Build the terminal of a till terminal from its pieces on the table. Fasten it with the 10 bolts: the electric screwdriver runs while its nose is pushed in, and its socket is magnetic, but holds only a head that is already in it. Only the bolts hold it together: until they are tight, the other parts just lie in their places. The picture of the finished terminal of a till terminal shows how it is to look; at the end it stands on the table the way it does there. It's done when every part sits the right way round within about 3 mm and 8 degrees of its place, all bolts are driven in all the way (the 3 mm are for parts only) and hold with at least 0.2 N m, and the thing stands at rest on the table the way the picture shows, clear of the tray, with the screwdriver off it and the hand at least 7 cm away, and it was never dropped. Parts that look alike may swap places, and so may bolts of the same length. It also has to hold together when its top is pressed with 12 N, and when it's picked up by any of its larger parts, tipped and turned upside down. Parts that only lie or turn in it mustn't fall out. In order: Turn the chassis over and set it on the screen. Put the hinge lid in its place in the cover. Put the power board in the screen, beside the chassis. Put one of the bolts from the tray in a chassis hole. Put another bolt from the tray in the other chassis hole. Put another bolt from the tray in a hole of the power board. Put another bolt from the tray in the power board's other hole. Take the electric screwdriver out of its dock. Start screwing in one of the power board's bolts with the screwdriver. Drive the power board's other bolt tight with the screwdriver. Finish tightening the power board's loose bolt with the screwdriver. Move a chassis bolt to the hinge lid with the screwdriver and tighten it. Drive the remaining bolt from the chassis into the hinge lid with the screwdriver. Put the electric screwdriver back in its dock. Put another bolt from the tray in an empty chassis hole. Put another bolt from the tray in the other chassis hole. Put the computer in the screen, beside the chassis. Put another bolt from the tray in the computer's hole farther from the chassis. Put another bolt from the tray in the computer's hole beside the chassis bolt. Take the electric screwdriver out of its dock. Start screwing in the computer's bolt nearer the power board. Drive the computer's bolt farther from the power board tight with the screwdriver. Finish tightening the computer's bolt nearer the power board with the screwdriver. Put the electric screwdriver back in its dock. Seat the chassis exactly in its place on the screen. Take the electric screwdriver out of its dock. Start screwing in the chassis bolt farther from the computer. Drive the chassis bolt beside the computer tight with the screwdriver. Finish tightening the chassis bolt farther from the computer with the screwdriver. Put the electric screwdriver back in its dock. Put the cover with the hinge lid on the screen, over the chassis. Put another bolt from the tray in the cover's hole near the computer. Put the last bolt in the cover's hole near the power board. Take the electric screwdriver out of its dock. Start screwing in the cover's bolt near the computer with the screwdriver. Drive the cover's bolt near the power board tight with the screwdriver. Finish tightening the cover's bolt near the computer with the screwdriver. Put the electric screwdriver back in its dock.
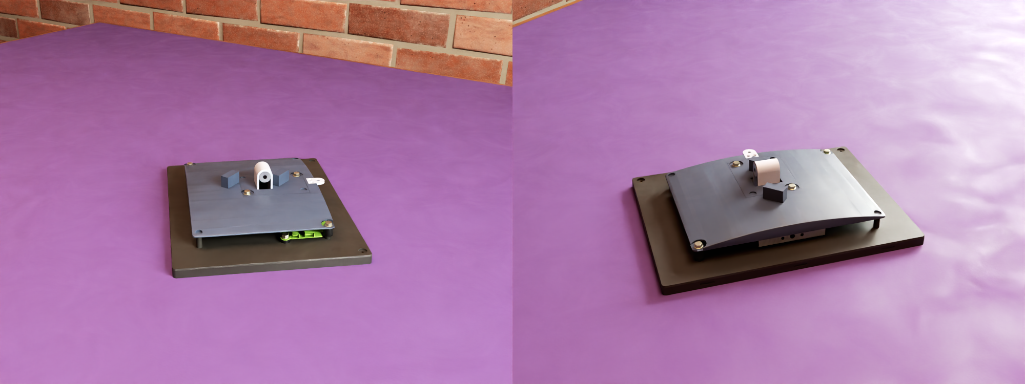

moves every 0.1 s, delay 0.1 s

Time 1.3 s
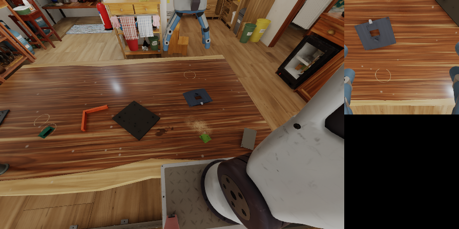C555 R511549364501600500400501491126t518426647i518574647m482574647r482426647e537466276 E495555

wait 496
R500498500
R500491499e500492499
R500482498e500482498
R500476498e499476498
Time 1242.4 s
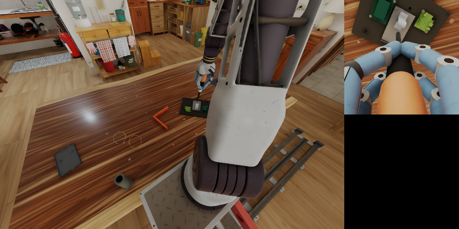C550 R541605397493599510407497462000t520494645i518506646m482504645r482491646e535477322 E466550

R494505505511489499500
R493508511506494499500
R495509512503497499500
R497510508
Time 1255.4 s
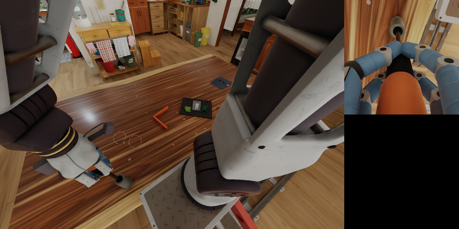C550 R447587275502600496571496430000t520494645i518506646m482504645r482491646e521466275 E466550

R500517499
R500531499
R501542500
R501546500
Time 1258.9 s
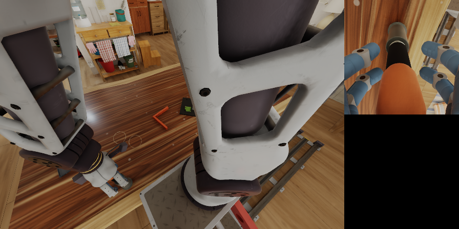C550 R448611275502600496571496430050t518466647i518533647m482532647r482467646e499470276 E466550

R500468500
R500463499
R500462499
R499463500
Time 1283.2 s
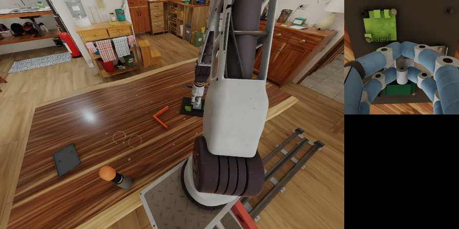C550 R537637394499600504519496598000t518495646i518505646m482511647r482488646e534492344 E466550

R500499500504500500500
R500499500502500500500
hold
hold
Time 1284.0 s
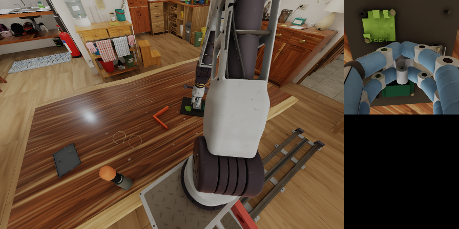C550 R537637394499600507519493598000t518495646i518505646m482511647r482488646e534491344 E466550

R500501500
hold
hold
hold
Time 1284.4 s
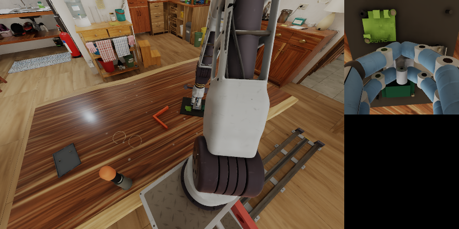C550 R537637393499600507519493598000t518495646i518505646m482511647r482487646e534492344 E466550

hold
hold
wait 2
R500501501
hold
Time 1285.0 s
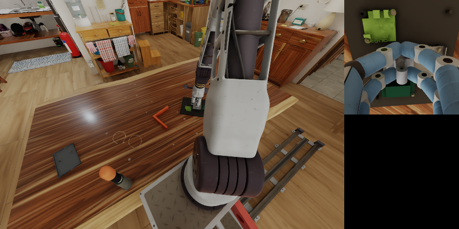C550 R537637393499600507519493598000t518495646i518505646m482511647r482487646e534492344 E466550

hold
hold
hold
hold
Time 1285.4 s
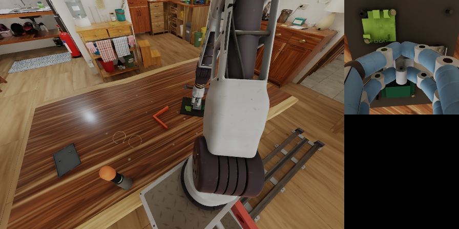C550 R537637393499600507519493598000t518495646i518505646m482511647r482487646e534492344 E466550

hold
hold
hold
hold
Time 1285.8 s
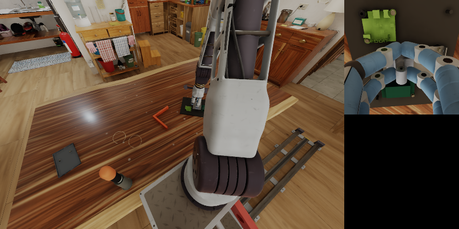C550 R537637393499600507519493598000t518495646i518505646m482511647r482487646e534492344 E466550

hold
hold
hold
hold
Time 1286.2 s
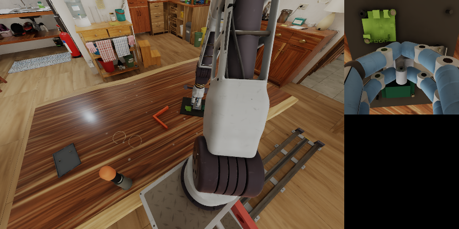C550 R537637393499600507519493598000t518495646i518505646m482511647r482487646e534492344 E466550

hold
hold
hold
hold
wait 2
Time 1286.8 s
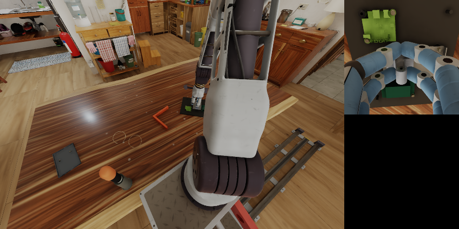C550 R537637393499600507519493598000t518495646i518505646m482511647r482487646e534492344 E466550

hold
hold
hold
hold
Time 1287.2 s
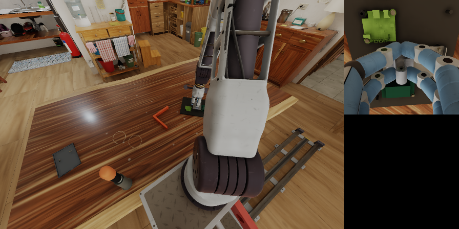C550 R537637393499600507519493598000t518495646i518505646m482511647r482487646e534492344 E466550

hold
hold
R500500500501500500500
R500499500502500501500
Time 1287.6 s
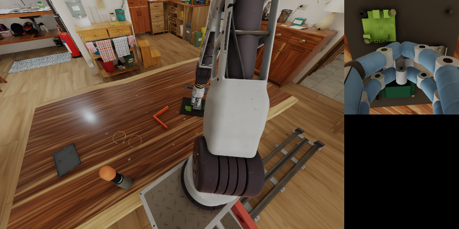C550 R537637393499600507519493598000t518495646i518505646m482511647r482487646e534492344 E466550

hold
hold
hold
hold
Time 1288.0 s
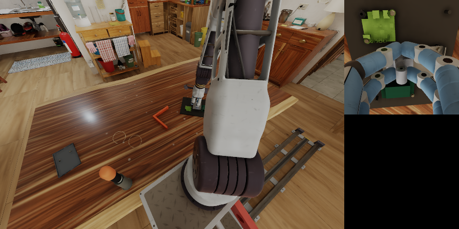C550 R537637393498600509519492598000t518495646i518505646m482511647r482487646e534491343 E466550

hold
hold
hold
R500501501
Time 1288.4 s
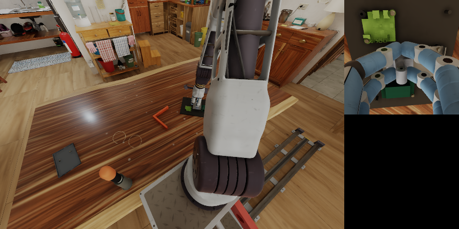C550 R537637393498600509519492598000t518495646i518505646m482511647r482487646e534491343 E466550

hold
hold
hold
hold
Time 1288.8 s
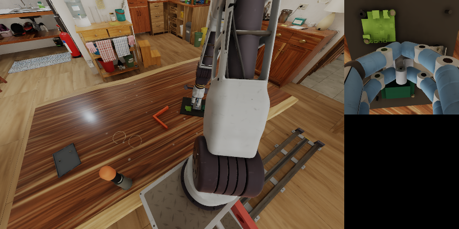C550 R537637393498600509519492598000t518495646i518505646m482510647r482487647e534492344 E466550

hold
hold
hold
hold
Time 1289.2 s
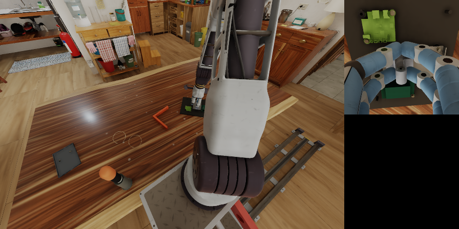C550 R537637393498600509519492598000t518495646i518505646m482510647r482487647e534492344 E466550

hold
hold
hold
hold
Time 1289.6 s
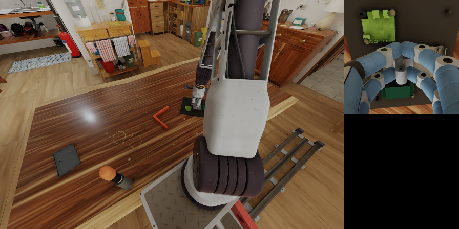C550 R537637393498600509519492598000t518495646i518505646m482510647r482487647e534492344 E466550

hold
hold
hold
hold
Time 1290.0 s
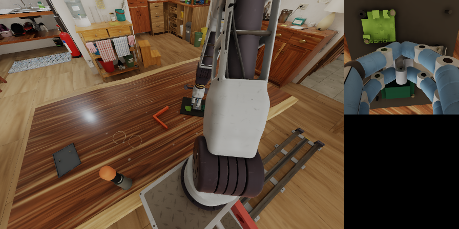C550 R537637393498600509519492598000t518495646i518505646m482510647r482487647e534492344 E466550

hold
hold
hold
hold
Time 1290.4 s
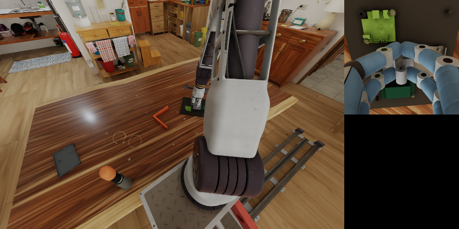C550 R537637393498600509519492598000t518495646i518505646m482510647r482487647e534492344 E466550

hold
hold
hold
hold
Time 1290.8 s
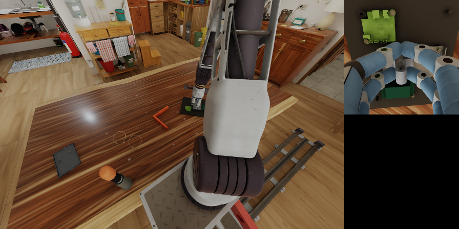C550 R537637393498600509519492598000t518495646i518505646m482510647r482487647e534492344 E466550

hold
hold
hold
hold
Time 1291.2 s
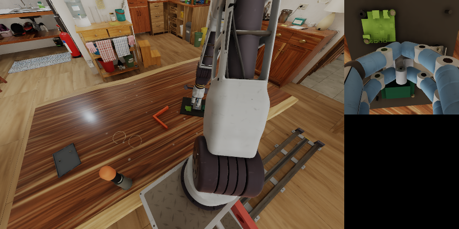C550 R537637393498600509519492598000t518495646i518505646m482510647r482487647e534492344 E466550

hold
hold
hold
R499499501
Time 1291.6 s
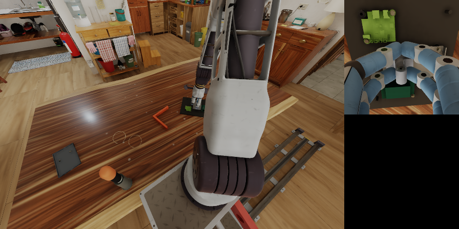C550 R537637393498600509519492598000t518495646i518505646m482510647r482487647e534492344 E466550

hold
hold
hold
hold
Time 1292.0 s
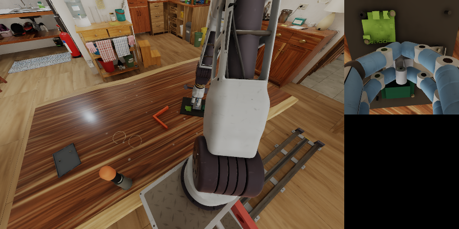C550 R537637394498600509519492598000t518495646i518505646m482510647r482487647e534491344 E466550

hold
hold
R500501501
hold
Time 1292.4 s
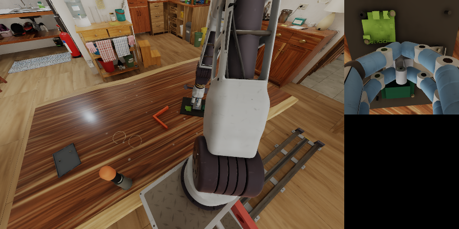C550 R537637394498600509519492598000t518495646i518505646m482510647r482487647e534492344 E466550

hold
hold
hold
hold
hold
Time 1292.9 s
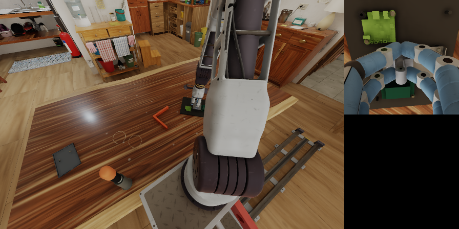C550 R537637394498600509519492598000t518495646i518505646m482510647r482487647e534492344 E466550

hold
hold
hold
hold
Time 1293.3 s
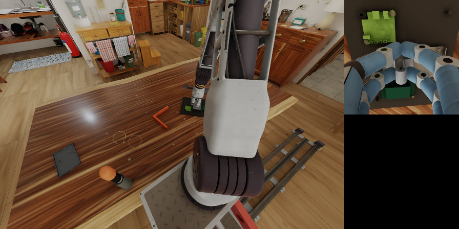C550 R537637394498600509519492598000t518495646i518505646m482510647r482487647e534492344 E466550

hold
hold
hold
hold
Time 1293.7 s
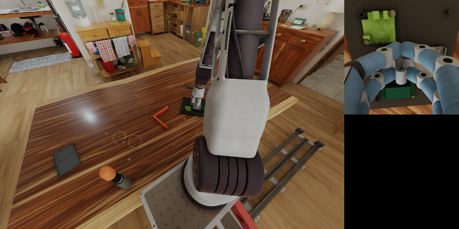C550 R537637394498600509519492598000t518495646i518505646m482510647r482487647e534492344 E466550

hold
hold
hold
hold
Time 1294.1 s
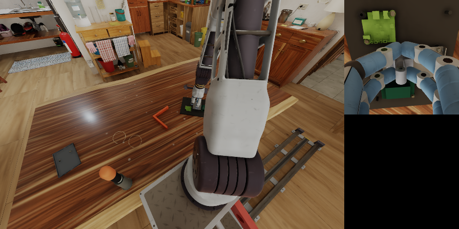C550 R537637394498600509519492598000t518495646i518505646m482510647r482487647e534492344 E466550

hold
hold
hold
hold
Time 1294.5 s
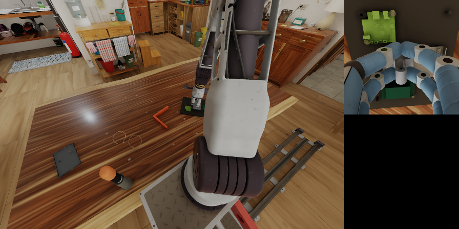C550 R537637394498600509519492598000t518495646i518505646m482510647r482487647e534492344 E466550

hold
hold
hold
hold
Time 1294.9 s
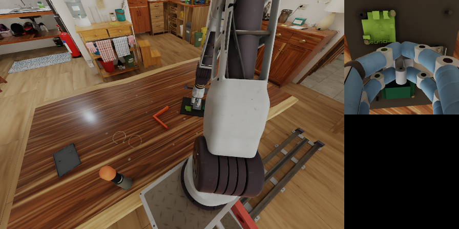C550 R537637394498600509519492598000t518495646i518505646m482510647r482487647e534492344 E466550

hold
hold
hold
R500499502501499502500
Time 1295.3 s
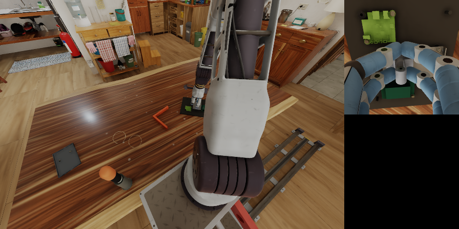C550 R537637394498600509519492598000t518495646i518505646m482510647r482487647e534492344 E466550

R501499502
hold
hold
hold
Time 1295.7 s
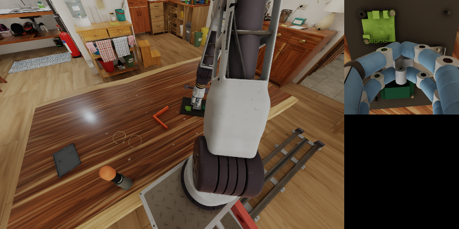C550 R537637394496599509519491598000t518495646i518505646m482510647r482486647e535492344 E466550

hold
hold
R499500501
R499501501
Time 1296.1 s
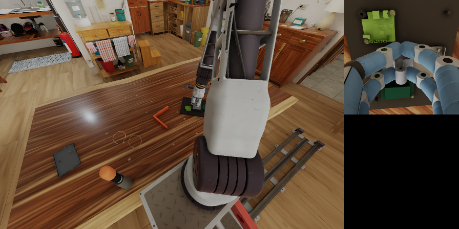C550 R537637394496599509519492598000t518495646i518505646m482510647r482486647e535492344 E466550

hold
hold
R500500501
hold
